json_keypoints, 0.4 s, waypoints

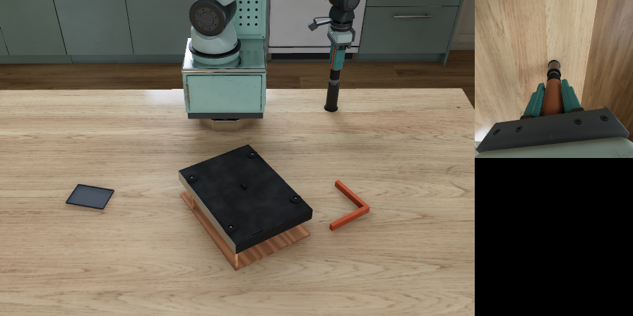R -44 362 180, 1 0 -100, -99 -17 -1, 32. Camera 1460 63 1033, -77 -1 -64, -1 100 -1
{"arm": {"points": [-44.7, 362.0, 299.6, -18.2, 366.1, 179.8, -69.1, 357.3, 179.4]}}

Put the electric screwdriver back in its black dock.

{"arm": {"points": [-44.6, 363.1, 295.0, -33.7, 364.4, 175.0, -53.4, 360.9, 174.9]}}
